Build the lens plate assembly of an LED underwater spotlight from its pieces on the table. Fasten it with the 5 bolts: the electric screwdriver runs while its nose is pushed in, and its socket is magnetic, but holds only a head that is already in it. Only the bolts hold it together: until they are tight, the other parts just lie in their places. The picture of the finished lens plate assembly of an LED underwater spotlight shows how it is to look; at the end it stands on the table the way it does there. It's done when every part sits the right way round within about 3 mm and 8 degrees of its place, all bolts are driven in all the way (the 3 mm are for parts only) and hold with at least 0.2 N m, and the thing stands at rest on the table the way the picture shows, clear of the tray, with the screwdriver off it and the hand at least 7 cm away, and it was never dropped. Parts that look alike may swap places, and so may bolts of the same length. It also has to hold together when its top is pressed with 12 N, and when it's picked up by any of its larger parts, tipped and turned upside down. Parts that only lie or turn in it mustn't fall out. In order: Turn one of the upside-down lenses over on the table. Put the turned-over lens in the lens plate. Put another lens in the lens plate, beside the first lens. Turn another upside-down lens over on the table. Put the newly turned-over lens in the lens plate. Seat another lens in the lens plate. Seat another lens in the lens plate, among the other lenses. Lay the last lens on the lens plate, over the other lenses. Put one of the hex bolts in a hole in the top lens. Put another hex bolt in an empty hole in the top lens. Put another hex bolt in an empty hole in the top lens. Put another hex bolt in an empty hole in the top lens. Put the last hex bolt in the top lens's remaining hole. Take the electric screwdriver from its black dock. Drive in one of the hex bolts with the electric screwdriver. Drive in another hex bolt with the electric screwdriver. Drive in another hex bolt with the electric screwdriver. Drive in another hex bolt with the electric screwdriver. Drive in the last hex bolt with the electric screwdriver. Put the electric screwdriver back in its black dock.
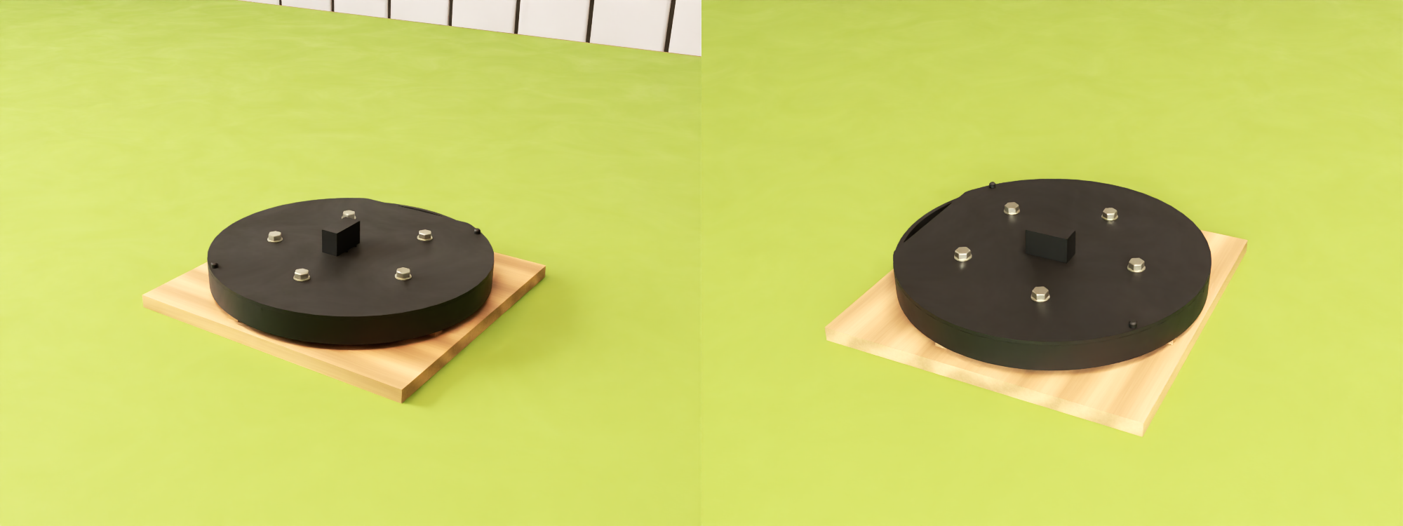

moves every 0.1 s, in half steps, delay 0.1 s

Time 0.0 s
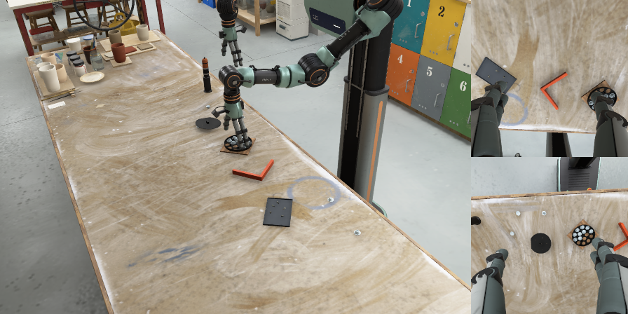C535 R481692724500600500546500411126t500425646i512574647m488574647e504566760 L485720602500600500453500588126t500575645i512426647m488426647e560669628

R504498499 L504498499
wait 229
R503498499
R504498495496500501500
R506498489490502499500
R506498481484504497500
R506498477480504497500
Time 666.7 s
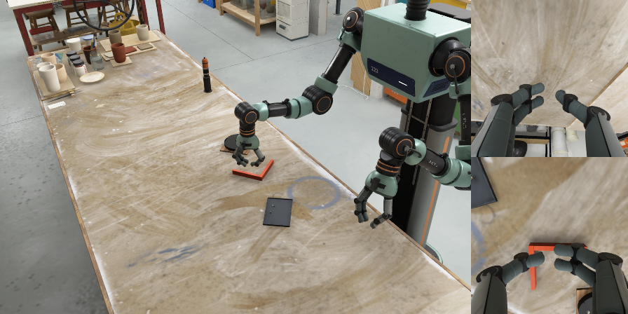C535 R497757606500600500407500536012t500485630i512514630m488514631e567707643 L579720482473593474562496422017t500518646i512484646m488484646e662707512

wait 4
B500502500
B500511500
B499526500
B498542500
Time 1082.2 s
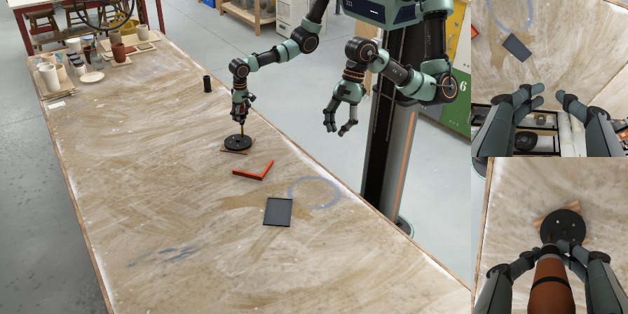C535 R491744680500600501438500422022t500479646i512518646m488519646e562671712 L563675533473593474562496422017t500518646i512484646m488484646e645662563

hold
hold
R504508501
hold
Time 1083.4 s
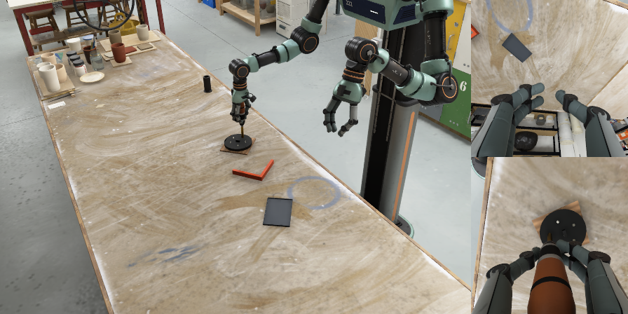C535 R491745680500600501438500422022t500479646i512518646m488519646e562671712 L563675533473593474562496422017t500518646i512484646m488484646e645662563

hold
hold
hold
hold
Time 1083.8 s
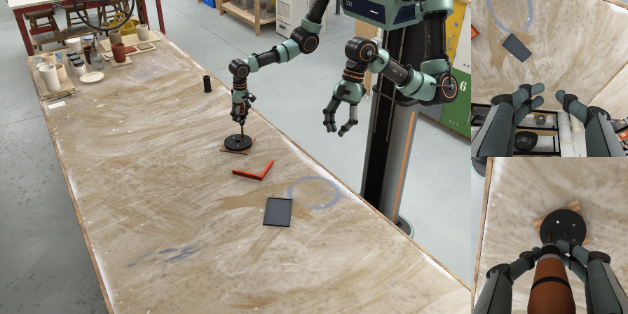C535 R491745680500600501438500422022t500479646i512518646m488519646e562671712 L563675533473593474562496422017t500518646i512484646m488484646e645662563

hold
hold
R503506503498500499500
hold
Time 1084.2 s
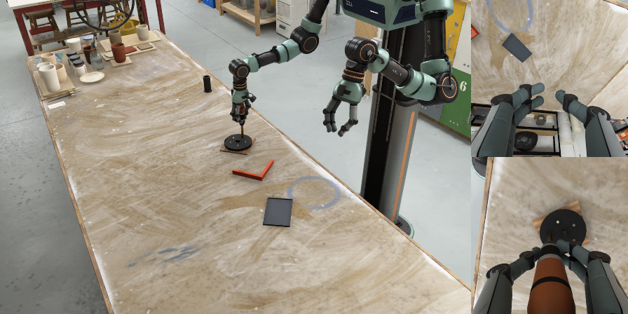C535 R491745680500600501438500422022t500479646i512518646m488519646e562671712 L563675533473593474562496422017t500518646i512484646m488484646e645662563

hold
hold
hold
R504506501
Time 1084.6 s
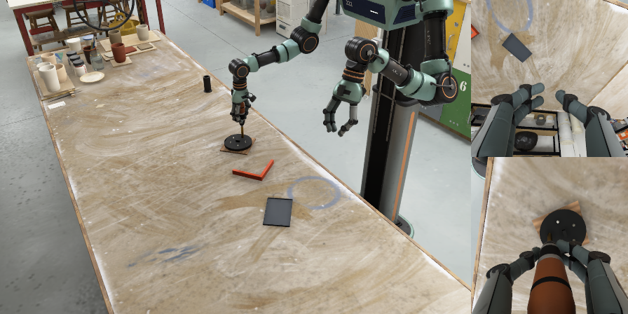C535 R491745680500600500438500422022t500479646i512518646m488519646e562671712 L563675533473593474562496422017t500518646i512484646m488484646e645662563

hold
R503502503498500499500
R499496508494500498500
R497492516487500494500
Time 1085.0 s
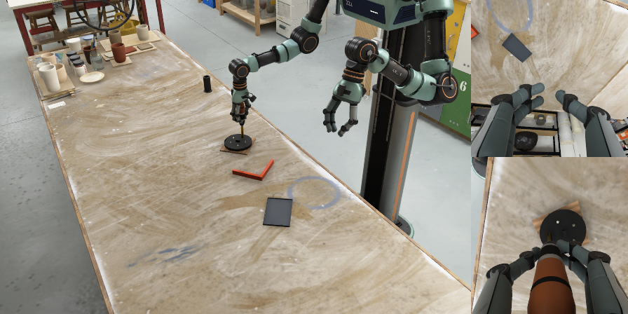C535 R491745680500600500438500422022t500479646i512518646m488519646e562671712 L563675533473593474562496422017t500518646i512484646m488484646e645662563

R492496523480500491500
R489500528475500487500
R488502530471500486500
R488504530471500486500
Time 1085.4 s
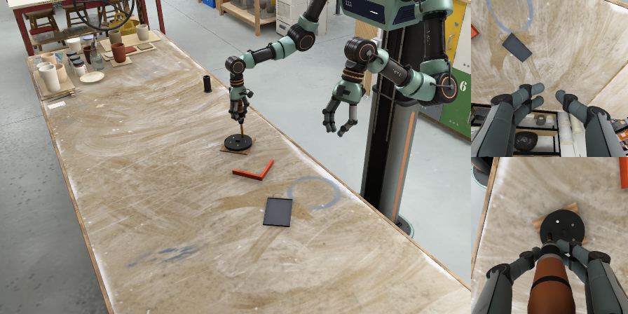C535 R489744684506599488438494422022t500479646i512518646m488519646e558669719 L563675533473593474562496422017t500518646i512484646m488484646e645662563

R488504530471500486500
R489504526475500487500
R491504520478500491500
R496502513485500493500
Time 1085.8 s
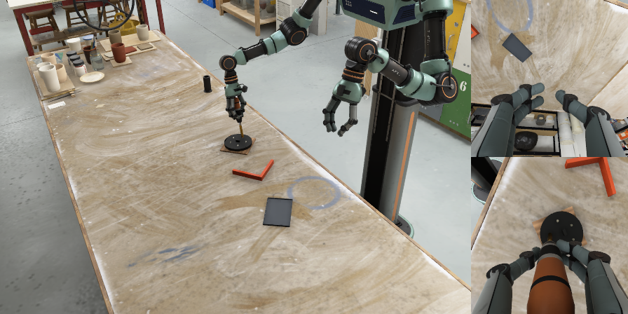C535 R487745689516594469437485424022t500479646i512518646m488519646e551665726 L563675533473593474562496422017t500518646i512484646m488484646e646662563

R500498506492500497500
R502494501
R502490501
hold
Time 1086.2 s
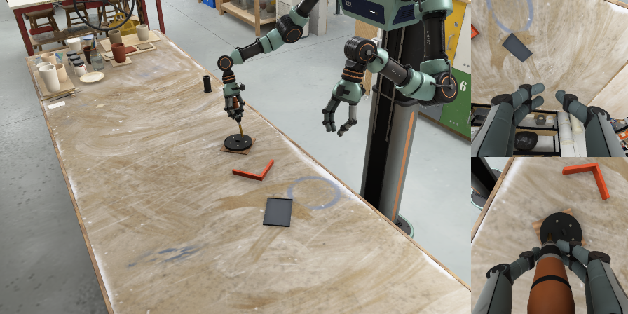C535 R486746691519591462436482425022t500479646i512518646m488519646e548663727 L563675533473593474562496422017t500518646i512484646m488484646e646662563

hold
hold
hold
hold
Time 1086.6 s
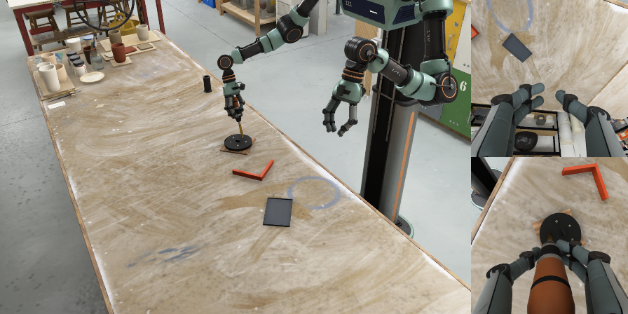C535 R486745690519591462436482425022t500479646i512518646m488519646e548663727 L563675533473593474562496422017t500518646i512484646m488484646e646662563

hold
hold
hold
hold
